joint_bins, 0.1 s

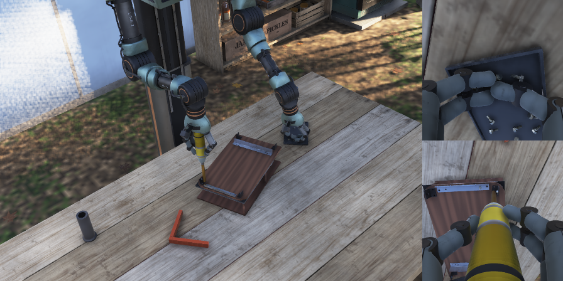R joints 8 3 94 4 -102 159, 463 -257 982, 1 0 -100, -93 -36 -1, 24, tips 0 -21 145, 12 19 146, -12 20 146. L joints 19 -6 36 -20 -50 38, 466 207 763, 11 16 -98, -91 -38 -16, 0, tips 0 7 128, 12 -5 130, -12 -6 130. Torso joints 943. Base. Camera 1488 -938 2012, -63 45 -63, 63 77 -8

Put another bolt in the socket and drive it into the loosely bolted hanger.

128 128 128 128 128 128 17 128 128 128 128 128 128 128 128 128 128 128 128 128 128 128 0 128 127 128 128 128 128 128 129 128 128 128 128 128
